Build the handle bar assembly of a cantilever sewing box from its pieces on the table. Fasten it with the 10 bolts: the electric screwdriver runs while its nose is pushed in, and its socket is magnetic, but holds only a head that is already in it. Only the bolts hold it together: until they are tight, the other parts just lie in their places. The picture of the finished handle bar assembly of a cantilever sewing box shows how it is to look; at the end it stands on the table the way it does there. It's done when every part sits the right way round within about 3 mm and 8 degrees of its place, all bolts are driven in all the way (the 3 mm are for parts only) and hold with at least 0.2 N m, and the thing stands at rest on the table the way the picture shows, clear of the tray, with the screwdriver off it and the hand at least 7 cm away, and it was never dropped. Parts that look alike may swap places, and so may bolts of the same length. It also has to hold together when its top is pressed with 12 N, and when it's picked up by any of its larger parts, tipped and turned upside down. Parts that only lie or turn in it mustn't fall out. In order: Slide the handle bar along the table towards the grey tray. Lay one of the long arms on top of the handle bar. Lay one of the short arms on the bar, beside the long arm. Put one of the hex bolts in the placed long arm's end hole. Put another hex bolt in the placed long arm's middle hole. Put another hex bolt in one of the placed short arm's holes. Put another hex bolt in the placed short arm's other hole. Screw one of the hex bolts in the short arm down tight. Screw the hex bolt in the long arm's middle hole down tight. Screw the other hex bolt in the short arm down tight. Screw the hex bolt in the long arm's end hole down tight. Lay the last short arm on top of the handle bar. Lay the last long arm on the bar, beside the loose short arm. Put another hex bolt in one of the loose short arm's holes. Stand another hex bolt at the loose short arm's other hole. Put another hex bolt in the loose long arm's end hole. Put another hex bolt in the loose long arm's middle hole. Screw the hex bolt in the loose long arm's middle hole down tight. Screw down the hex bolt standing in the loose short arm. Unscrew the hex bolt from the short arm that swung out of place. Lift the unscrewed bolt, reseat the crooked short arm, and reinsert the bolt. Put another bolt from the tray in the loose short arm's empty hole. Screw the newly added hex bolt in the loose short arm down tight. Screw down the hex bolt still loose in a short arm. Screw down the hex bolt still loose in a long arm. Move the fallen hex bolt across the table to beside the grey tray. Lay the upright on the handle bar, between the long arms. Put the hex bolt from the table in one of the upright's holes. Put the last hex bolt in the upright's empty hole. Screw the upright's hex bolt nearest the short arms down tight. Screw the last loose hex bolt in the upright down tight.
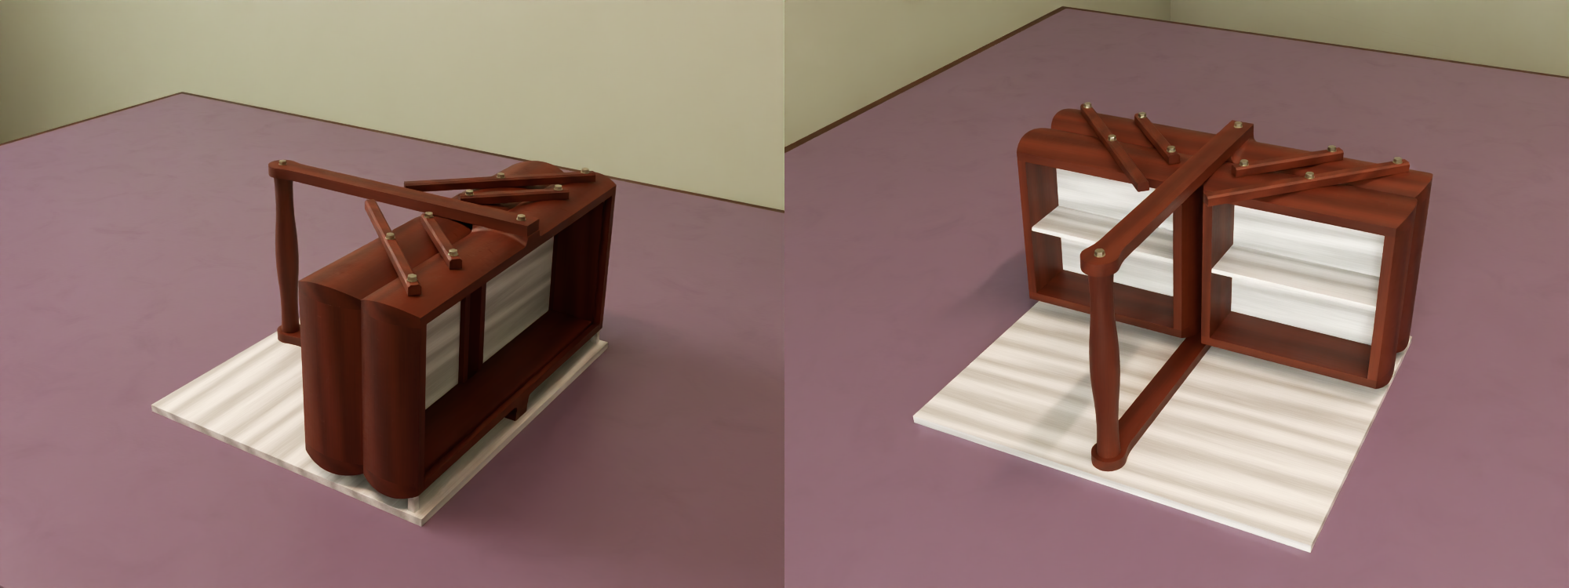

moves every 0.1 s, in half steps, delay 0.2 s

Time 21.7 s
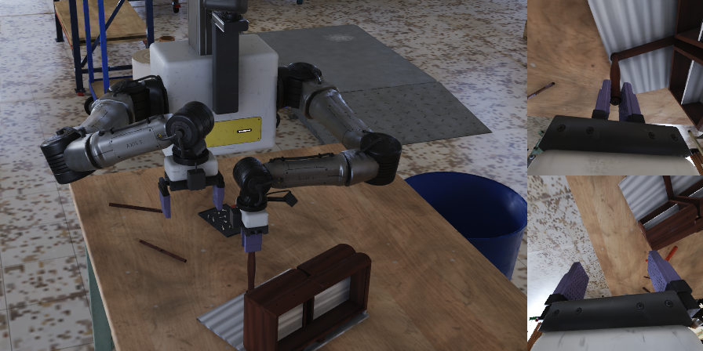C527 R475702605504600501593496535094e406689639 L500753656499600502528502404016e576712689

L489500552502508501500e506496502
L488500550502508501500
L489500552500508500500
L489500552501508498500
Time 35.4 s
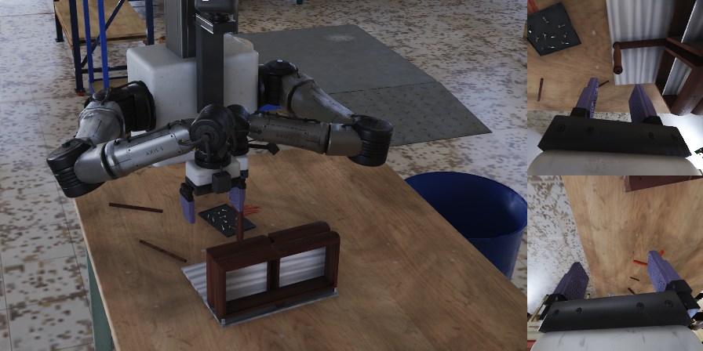C527 R490702602504600502583496555094e416689620 L487739694498600503528503404050e569705704

B486449575
B482448578
B478447580
B475447582
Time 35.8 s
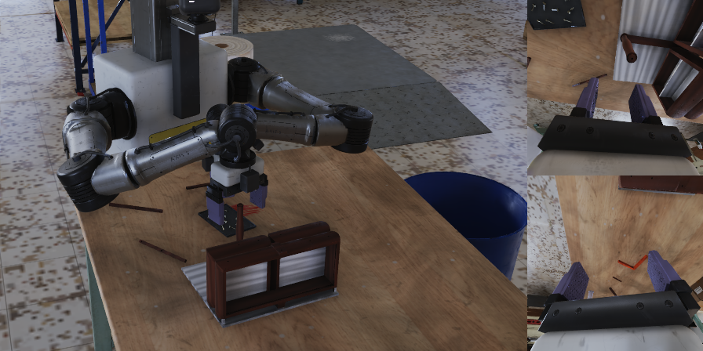C527 R501702606503600503569496572094e425689608 L478739695497600502549503413050e555705724

B471449582
B468451581
B466454580
B464459578
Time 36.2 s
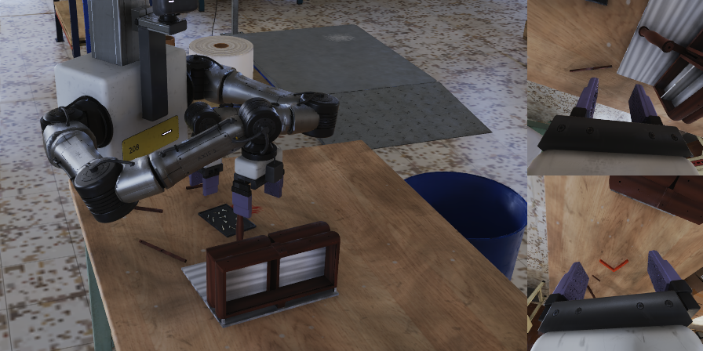C527 R509702617503600503552496586094e435689601 L467739699497600501566503425050e533705746

B464463574
B465467570
B467472565
B469477559
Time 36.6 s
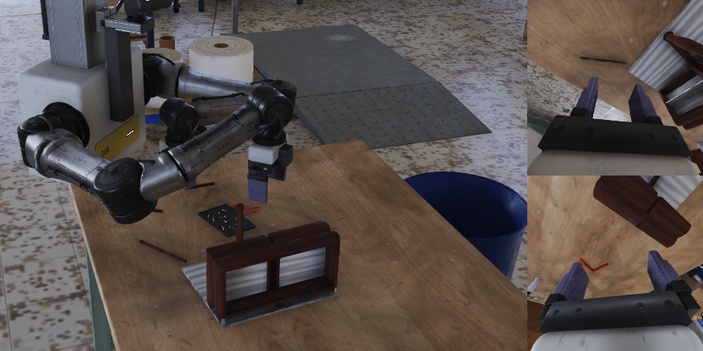C527 R512702637502600504528496596094e444689603 L451739706497600501583503445050e506705766

B472482552
B476485545
B480488538
B484492530
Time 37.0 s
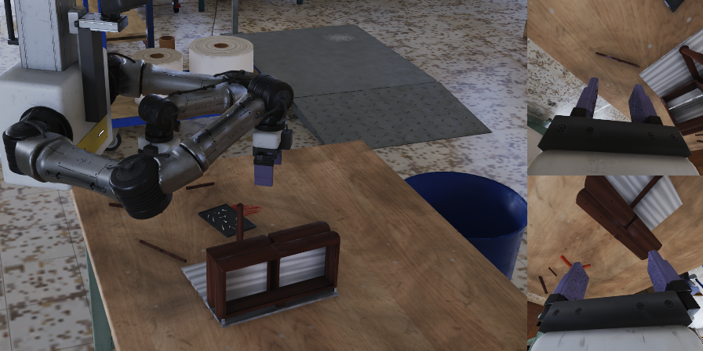C527 R511703653501600504512496599094e450689609 L440739711497600500591503459050e485705780

B488495521
B493497512
hold
hold
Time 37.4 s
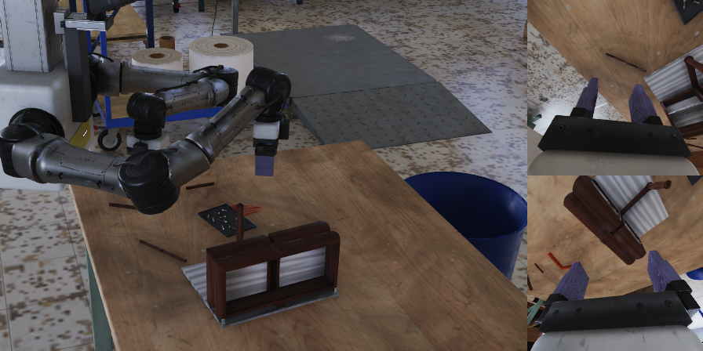C527 R510703661501600504506496600094e452689612 L435739714497600500594503465050e475705785

hold
hold
hold
hold
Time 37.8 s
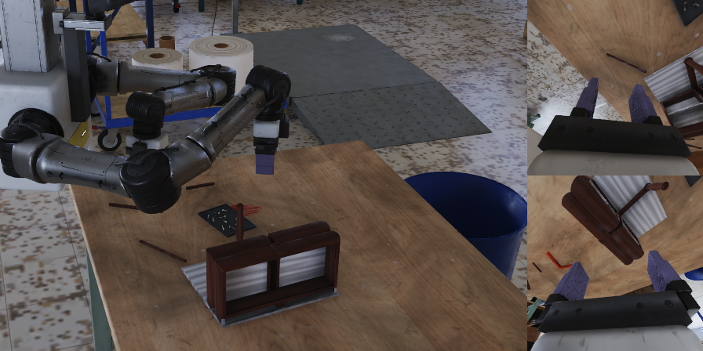C527 R511702661501600504505496600094e452689612 L435739714497600500594503465050e475705785

hold
hold
hold
hold
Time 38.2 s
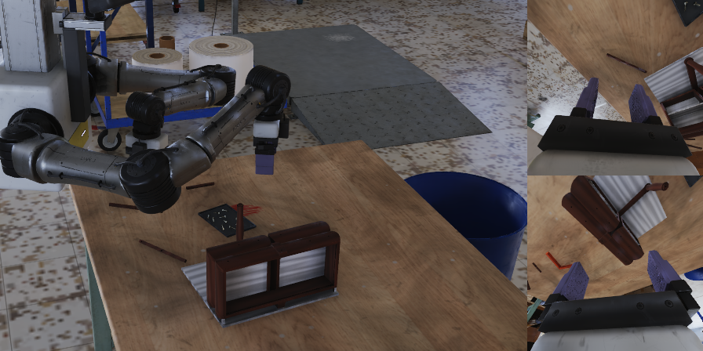C527 R510702661501600504505496600094e452689612 L435739714497600500594503465050e475705785

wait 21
L503506497499500502473
L506516490496502502500
L509536478493506505500
L511558467488508508500
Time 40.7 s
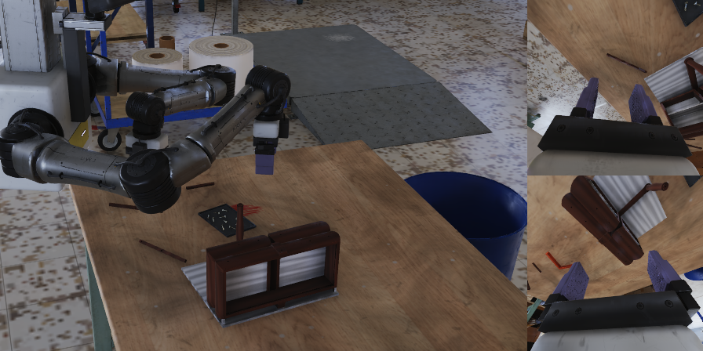C527 R510702661501600504505496600094e452689612 L436740713496600499593503465050e475706785

L516576458484510510500
L519588458482512511500
L516592461482512508500
L511592467485510505500
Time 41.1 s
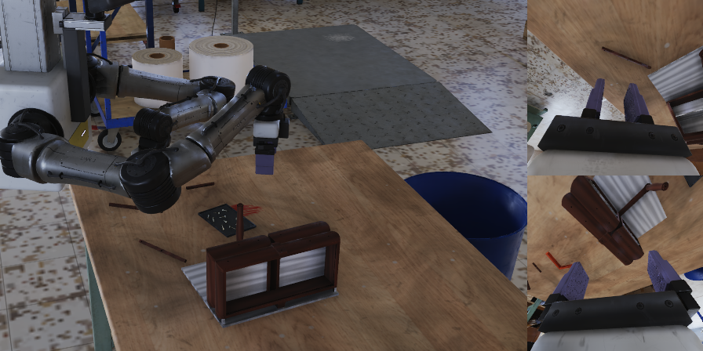C527 R510702661501600504505496600094e452689612 L439756704488599489590506457023e473720786

L507582474487510502500
L506566478489508501500
L506548484492506501500
L504532490494504500500
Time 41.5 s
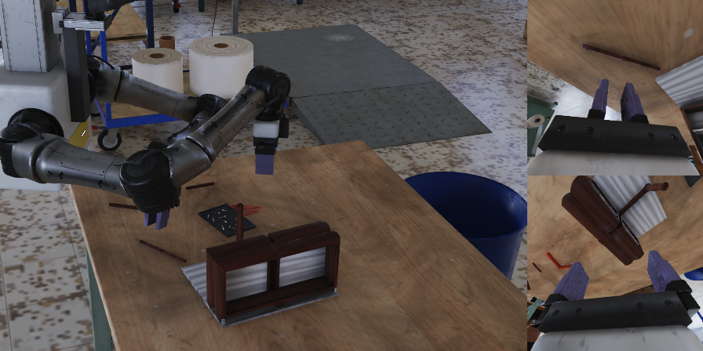C527 R510702661501600504505496600094e452689612 L440773698484597481587504450023e469732787

L502518494
hold
hold
hold
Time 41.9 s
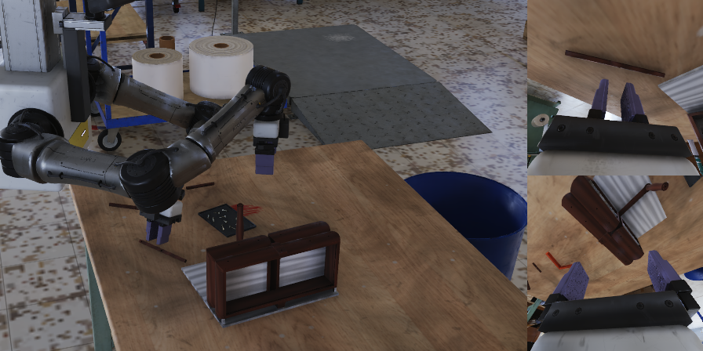C527 R510702661501600504505496600094e452689612 L441778697484596479586503448023e468735787

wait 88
L500500500500498500505
L500502500502490501500
L500502503506478502500
L500504506510460504500
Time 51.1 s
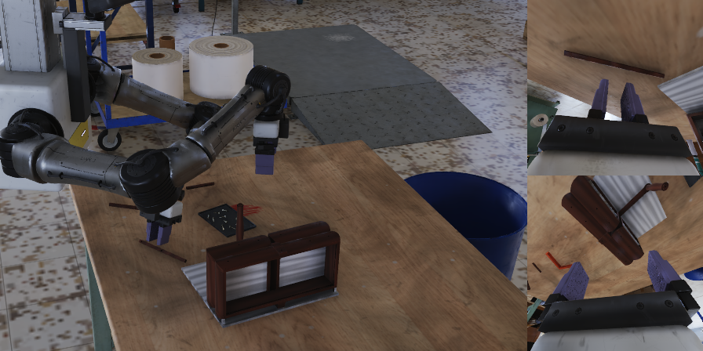C527 R510702661501600504505496600094e452689612 L441778697484596479587504451025e468736787

L499504507513448503497
L498506509514442505500
L498506509514440505500
L498506509513438503507
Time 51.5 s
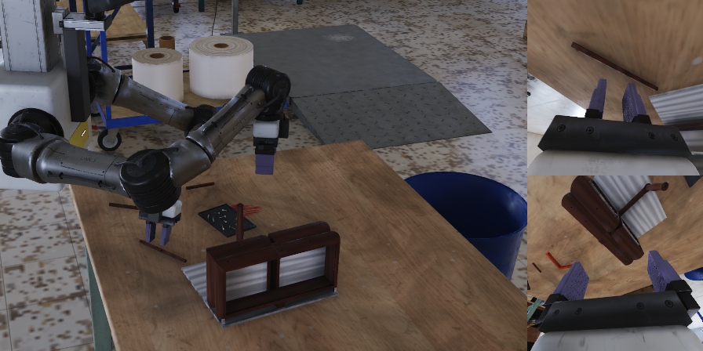C527 R510702661501600504505496600094e452689612 L441779698488598482599509486028e466738786

L499506507514438502500
L498506509514438502500
L499506507513438501500
L498506509511436499500
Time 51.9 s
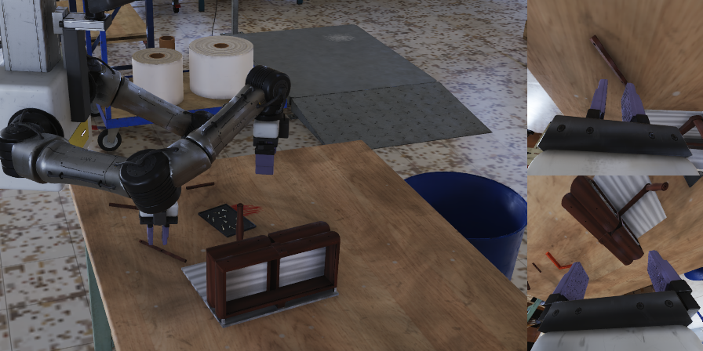C527 R510702661501600504505496600094e452689612 L442780701494599489592510538025e464743784

L498508509510436498500e491516492
L498510509510438498500
L498514506510448498500
L497524503507468498500
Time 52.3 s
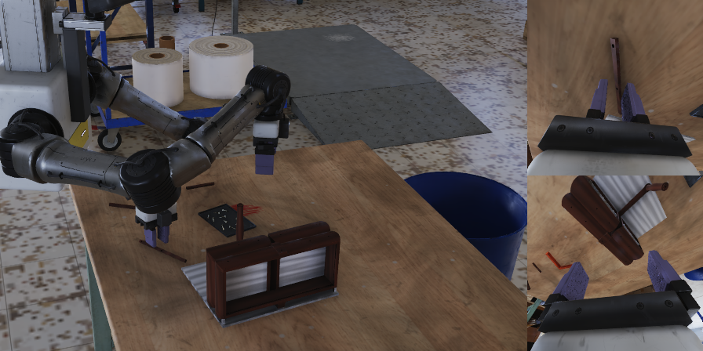C527 R510702661501600504505496600094e452689612 L442783703499600495565504576025e462747783

L499530502503486500500
L502524501
L502512501
hold
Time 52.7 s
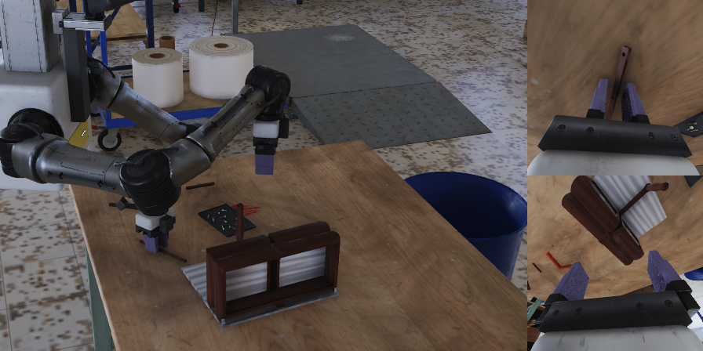C527 R510702661501600504505496600094e452689612 L441788703500600497556502583025e460750782

L498500499500500500475
L498500499
hold
hold
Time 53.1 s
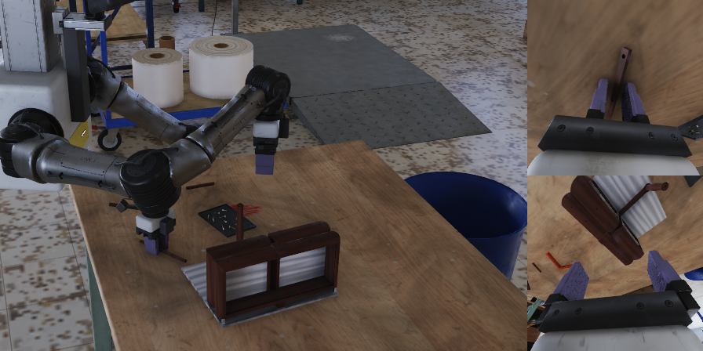C527 R510702661501600504505496600094e452689612 L441788703500600498556502583025e460751782

hold
hold
hold
hold
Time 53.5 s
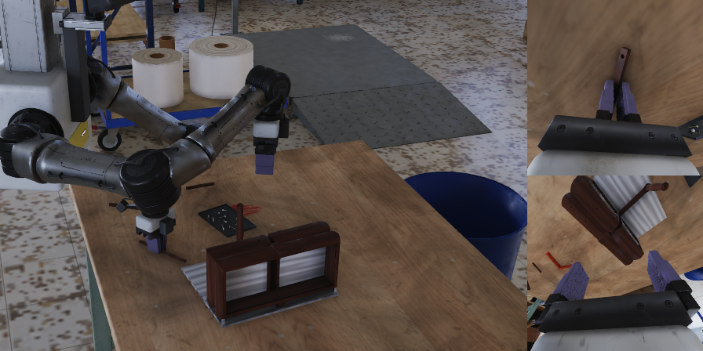C527 R510702661501600504505496600094e452689612 L441788703500600497556502583009e460751782

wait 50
R500500500500500500460
R496500505503494497460e495492493 L502490501
R489500512504484493460e488484484 L502476501
R480500523506470487500e480480474 L503456503499504502500e517474502
R469502532510458482460e471478466 L508440507496508505500e533448508
R463500539513450479460e469484465 L521432516489522509500
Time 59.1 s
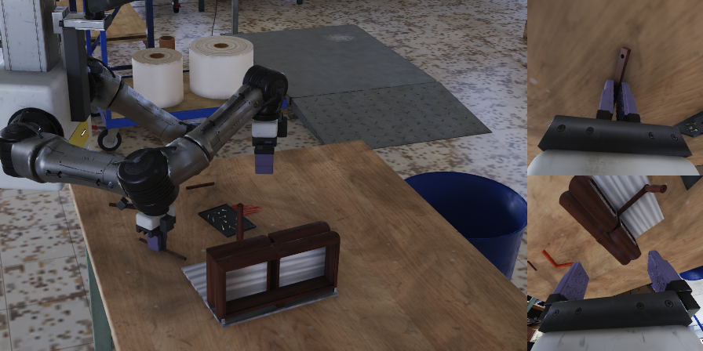C527 R508702664506600507493493599082e449686609 L442783703499600497557503582009e461748782

R462498544514446478460 L533432523481536515500
R460498545516444476468 L537438530474544520500
R457498545516444476500 L540438533472548520500
R457498545516444476500 L540436533469548518500
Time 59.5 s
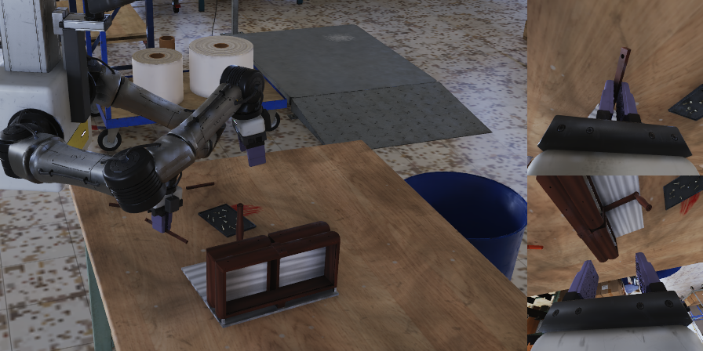C527 R500702672516597519458489590051e444686603 L447770707489599488571516568009e466738793

R459498544516444476500 L540432530467546513500
R457498545514444478500 L539428529464544508500e489488555
R455498545514444478500 L540422527459542501500
R455498545516444476500 L537414527454538497500
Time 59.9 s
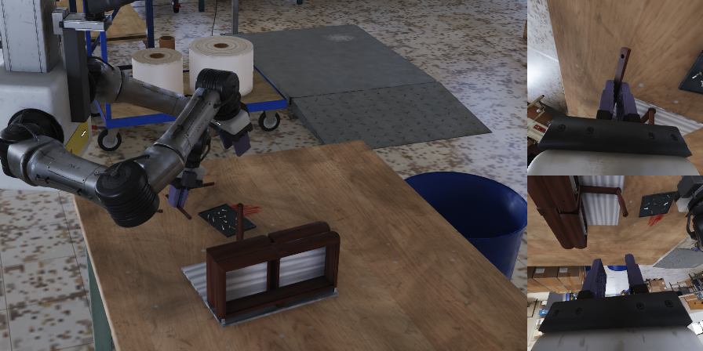C527 R490701682521590538423492564032e441692599 L455755714471591472586538533009e465733807

R455498545516444476500 L534406528451534495500
R453498547514444478500 L533410526453532493500
R455498545514446478500 L534418525456528493500
R457498542514448478500 L528432519461524495500
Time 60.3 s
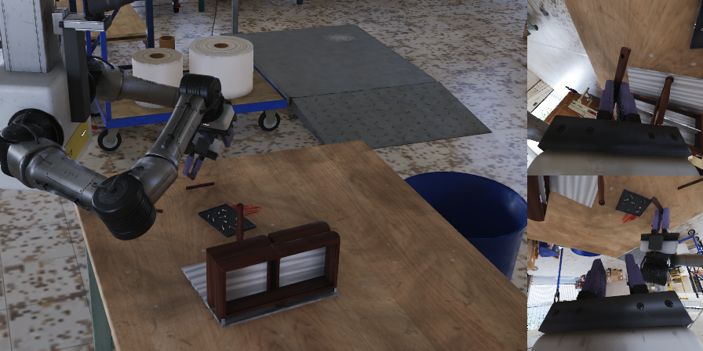C527 R480701691517582555403503526032e441698598 L463736720462579451591541494009e462731817

R458500538513452479500 L519446514469518496500
R465500531510460482500 L512462511479512497500
R472500523509468487500 L508476507489508498500
R481500515505478491500 L503490503496504499500
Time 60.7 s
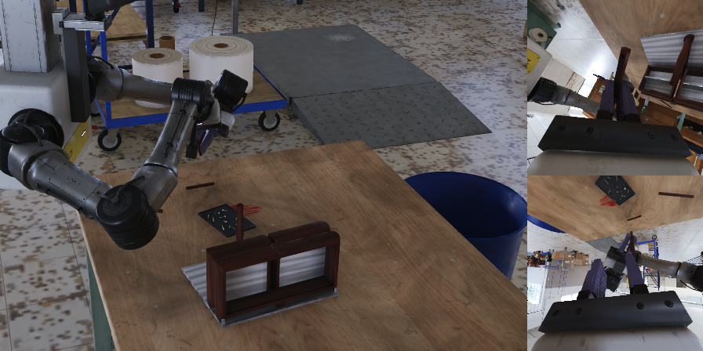C527 R470701700507574567402518489032e442704600 L468721724456565439590532470009e461731820

R488500508502486494500
L500500500
R499500502
hold
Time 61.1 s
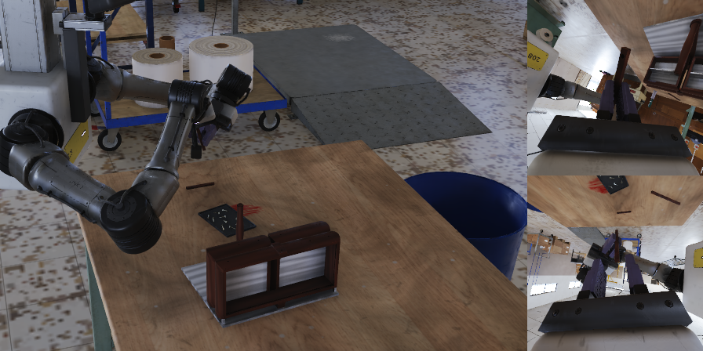C527 R466701703501571570406525476032e443706600 L469719725455564438589530466009e461731820

hold
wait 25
R500502503
R500506506
R502514513
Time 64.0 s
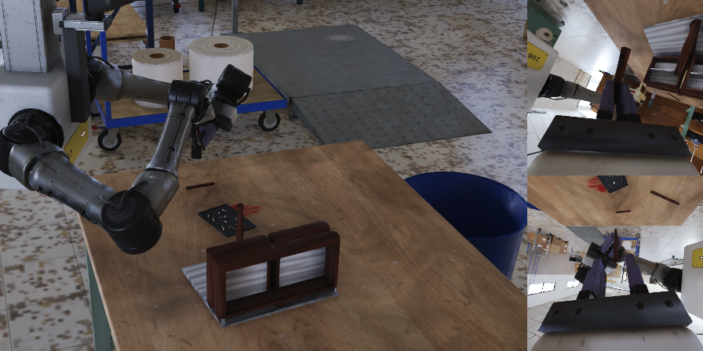C527 R466701703501571570406525476032e443706601 L469719725455564438589530466009e461731820

R501522520
R502528525
R502526525
R503522521
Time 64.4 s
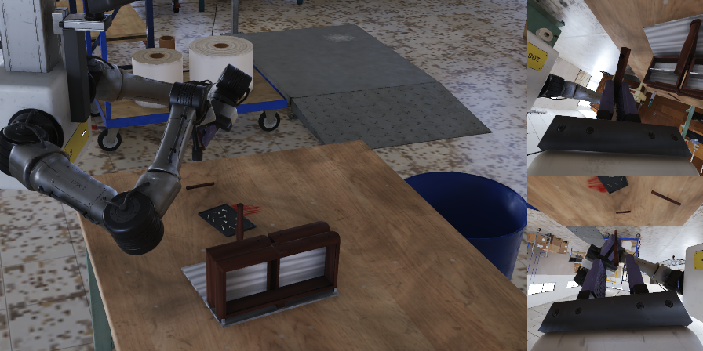C527 R466705707501571570406525476032e445708603 L469719725455564438589530466009e461731820

R501516514
R499508507
hold
R500500500
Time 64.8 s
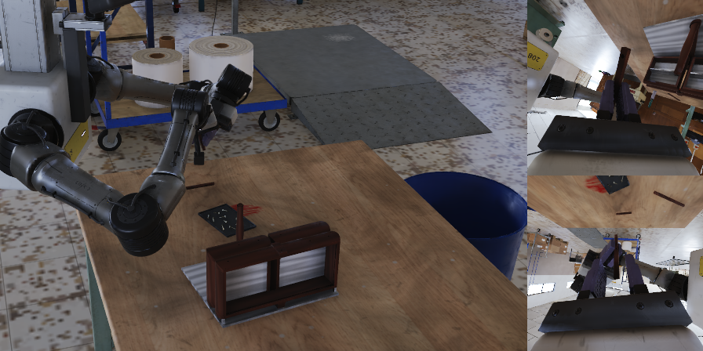C527 R467708710501571570406525476032e446710605 L469719725455564438589530466009e461731820

R500500500500500500467
hold
hold
hold
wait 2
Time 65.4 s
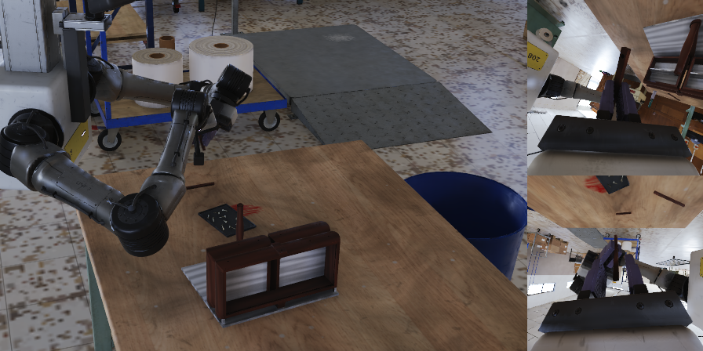C527 R466709710501571570406525476018e446710605 L469719725455564438589530466009e461731820

hold
R500500500
hold
hold
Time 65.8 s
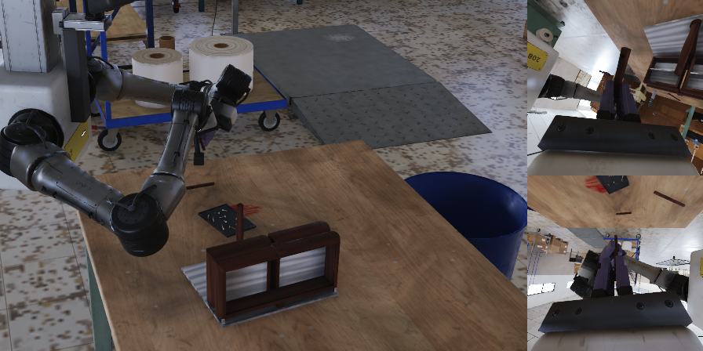C527 R467709710501571570406525476007e446710605 L469719725455564438589530466009e461731820

hold
hold
hold
L502500501499500502521
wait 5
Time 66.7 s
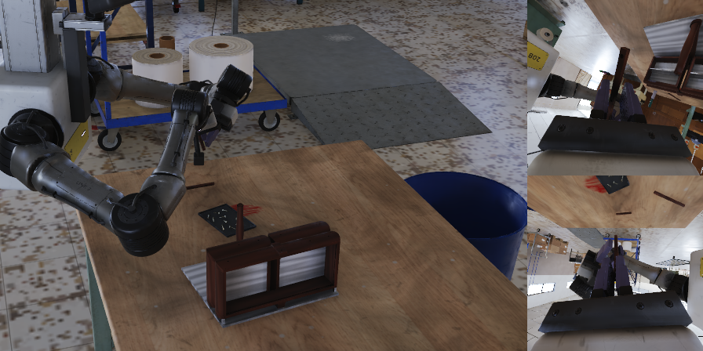C527 R466709710501571570406525476007e446710605 L469719725454563437589531466030e461731820

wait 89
L502496501
L505490507
L510482516
L517472529
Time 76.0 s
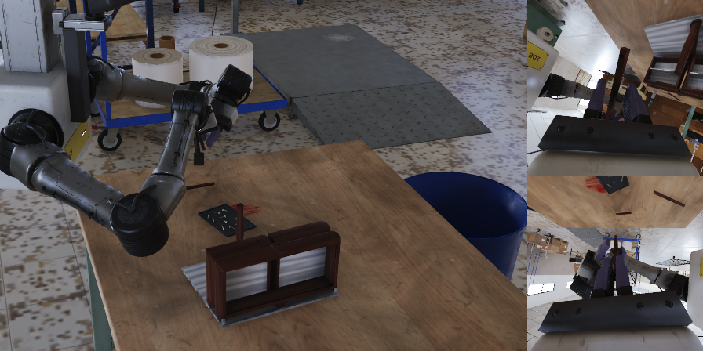C527 R466709710501571570406525476007e446710605 L469718725454563437589531466030e461731820

L521466534
L519466533
L516474525
L511484515
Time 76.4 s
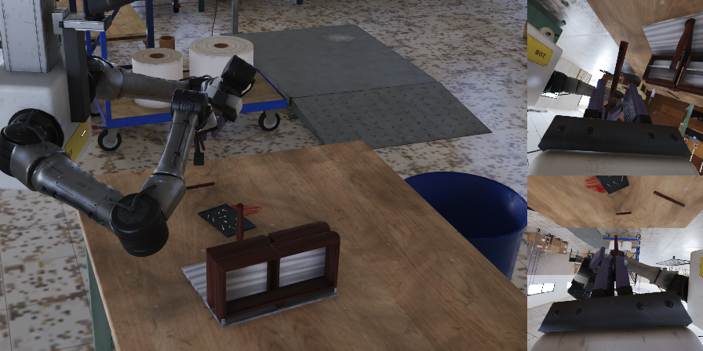C527 R467709710501571570406525476007e446710605 L473712732454563437589531466030e461727823

L506492508
hold
hold
hold
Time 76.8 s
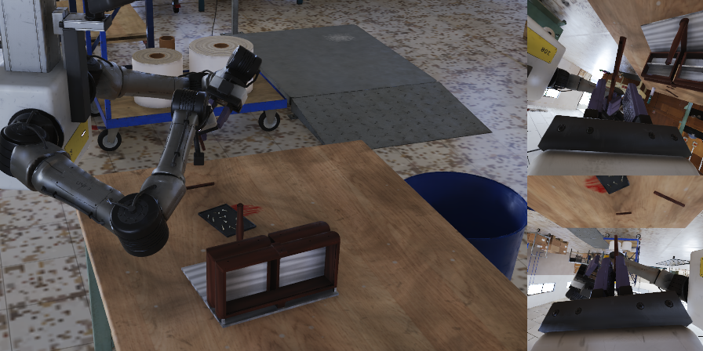C527 R466709710501571570406525476007e446710605 L475709734454563437589531466030e461725824

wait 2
B502500501
B508503503
B518509507
B530513512
L508496507 B541516516
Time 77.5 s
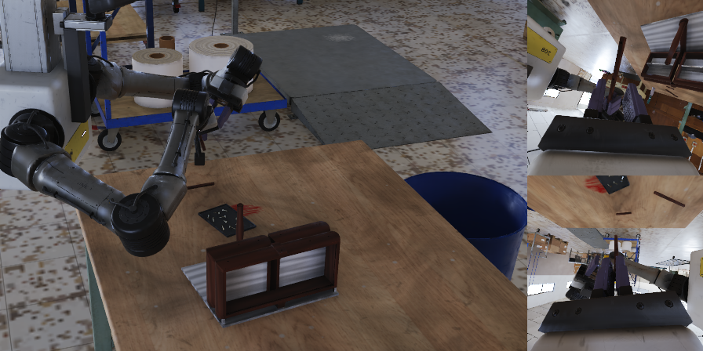C527 R469709712500571570406525475007e451710607 L477710736455563437589531467030e463725826

B548520519
B554522522
B559522523
B561522524
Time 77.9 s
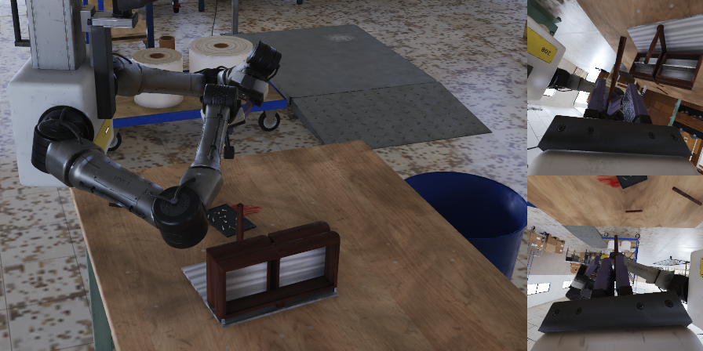C527 R491709725496571570408525470007e478710619 L498709750459563434591531472030e478725838

B561520524
B558518523
B553516521
B547513518
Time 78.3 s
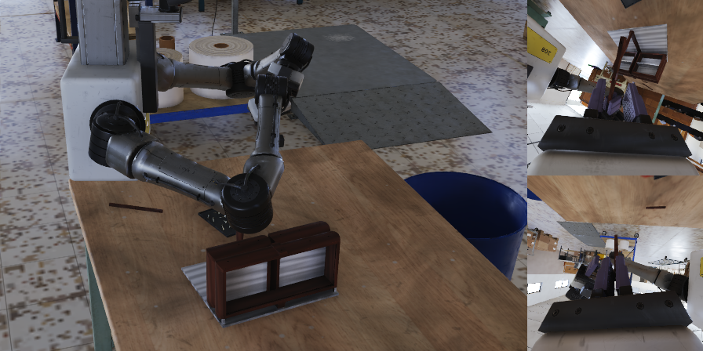C527 R515708740492571570410525464007e512710635 L520709765463563432593530478030e496725853

B538510514
B528507510
B516504507
hold
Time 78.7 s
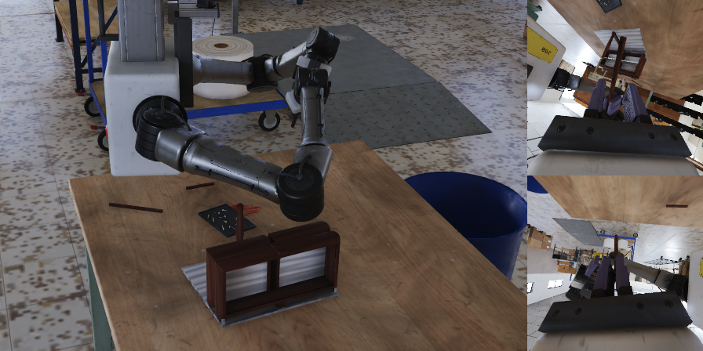C527 R535708753488571569412525459007e534710645 L539709778467563430594530483030e508725863

hold
hold
hold
hold
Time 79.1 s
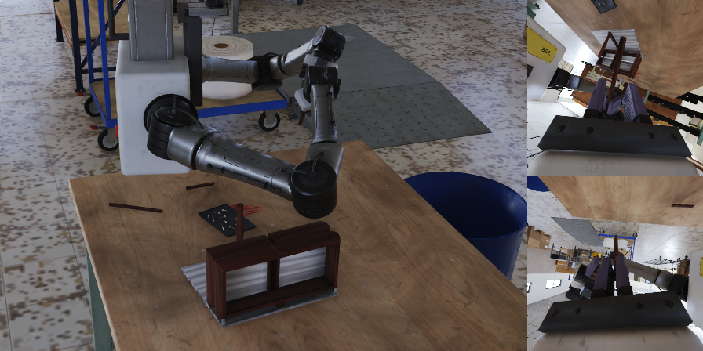C527 R535709753488571569412525459007e535710646 L538709778467563430594531483030e508725864

hold
hold
hold
hold
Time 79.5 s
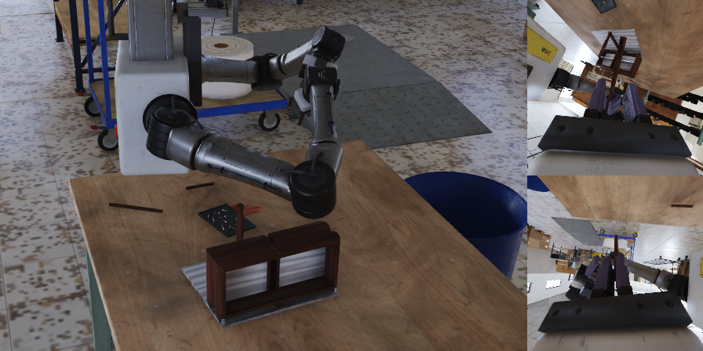C527 R535709753488571569412525459007e535710646 L539709779467563430594531483030e509725864

hold
hold
hold
hold
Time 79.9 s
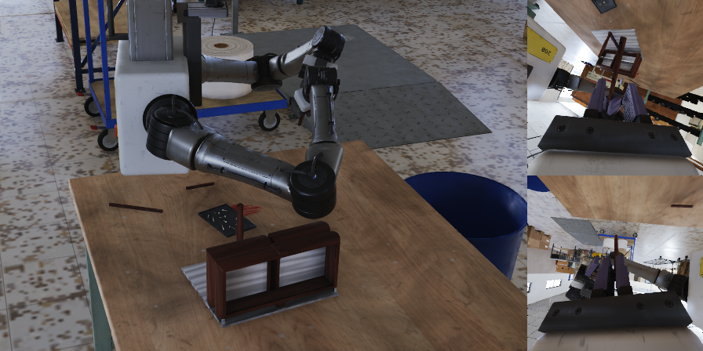C527 R536709753488571569412525459007e535710646 L539709779467563430594531483030e509725864

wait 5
R500500497
R501502487498502499500
R502504470497506497500
R503508442497512495500
R503510418495516493500
R504512402494518492500
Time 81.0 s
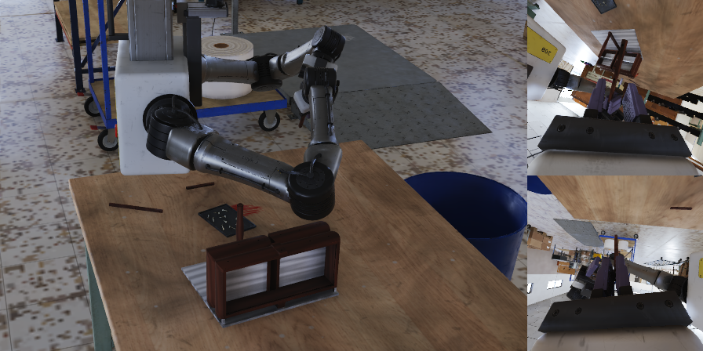C527 R536709749491572568411526461007e531710640 L539709779467563430594531483030e509725864

R506512399494518492500
R505514400492520491500
R502514401491520492500
R502514398491520492500
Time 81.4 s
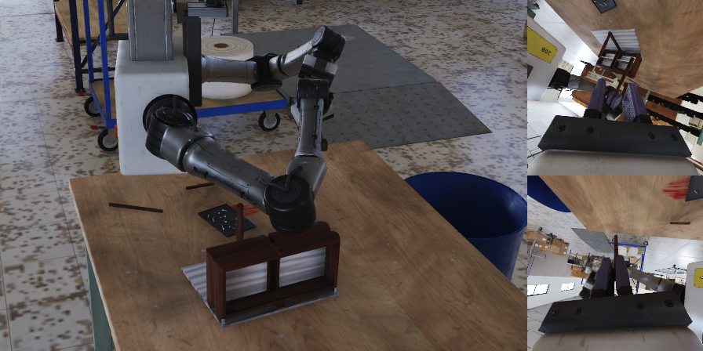C527 R537712725507576565408531474007e515709621 L539709779467563430594531483030e509725864

R504514399494518492500
R506514399494518492500
R506514399492520491500
R506514399492520491500
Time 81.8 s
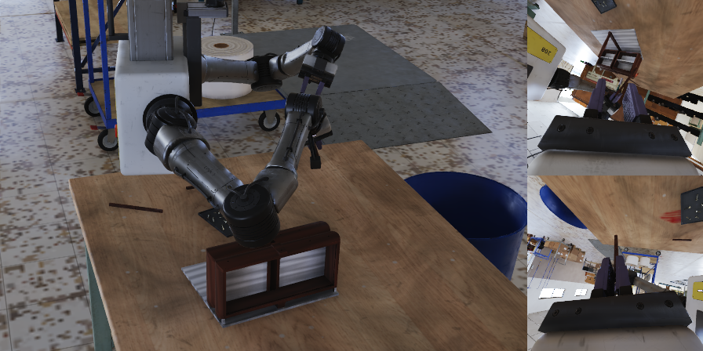C527 R538716703521578559408535486007e493704606 L539709779467563430594531483030e509725864

R508514397492520491500
R506514396492520491500
R505512395494520492500e391456484
R503512396494520492500
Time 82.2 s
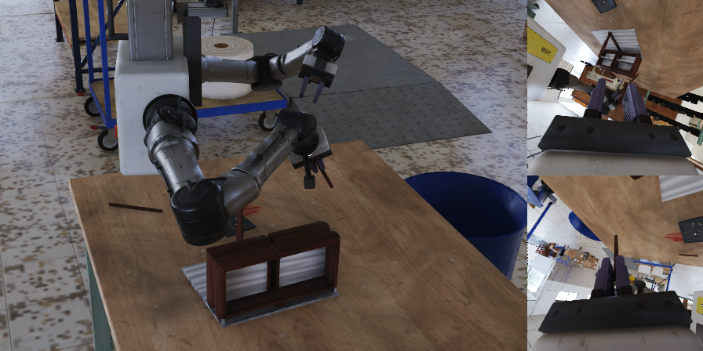C527 R540719681535579550409542498007e468695598 L539709779467563430594531483030e509725864

R502512395492520491500
R503514394492520491500
R503516394491520492500e428474506
R503516394490520494500
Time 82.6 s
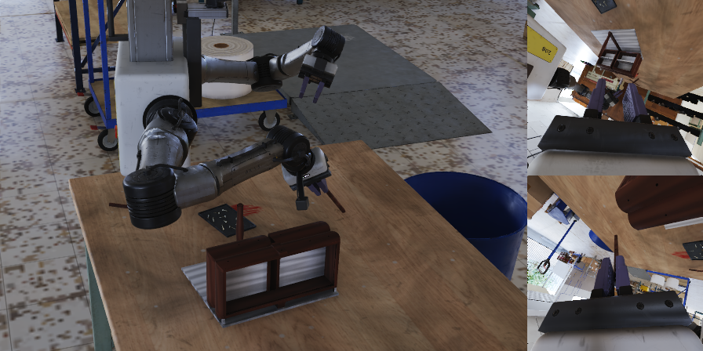C527 R541722658547578540413548509007e447686598 L539709779467563430594531483030e509725864

R505512392490518494500
R503514391487518494500
R502512392486518495500
R502514395483516498500
